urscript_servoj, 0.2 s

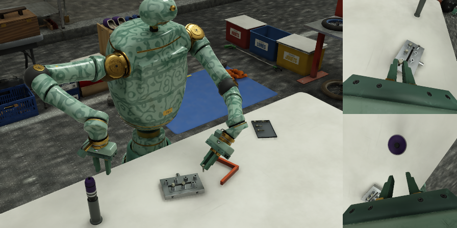R joints 36 105 -44 118 118 -83 -74, 328 -489 194, 0 0 -100, -90 -44 0, 32. L joints 62 0 -60 59 106 -77 140, 514 -134 117, -13 -73 -67, -98 19 -2, 13. Torso joints 316. Base. Camera 1303 -1056 1132, -62 58 -54, 69 72 -1
servoj([0.6208, 1.8322, -0.7721, 2.0650, 2.0644, -1.4413, -1.2890]) # right
rq_move(181) # right
servoj([1.0844, 0.0065, -1.0461, 1.0379, 1.8558, -1.3377, 2.4463]) # left
rq_move(224) # left
set_torso([0.316])
set_base([0.000, 0.000, 0.0000])

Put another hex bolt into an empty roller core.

servoj([1.0345, -0.0706, -1.0375, 0.9450, 1.8314, -1.2663, 2.3652]) # left
rq_move(254) # left
set_base([0.000, 0.000, -0.0001])
